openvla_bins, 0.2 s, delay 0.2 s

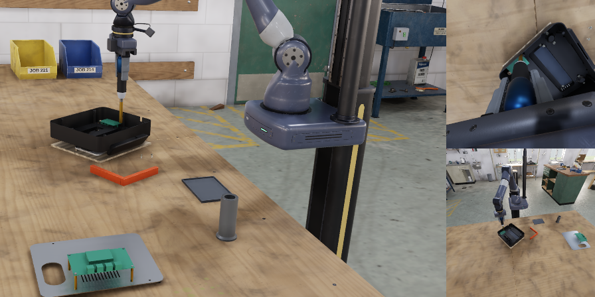R -316 -230 1960, -8 94 34, 52 33 -79, 35. Base. Camera 664, 8 -94 -33

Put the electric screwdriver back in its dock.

120 133 119 143 132 118 0 128 128 128
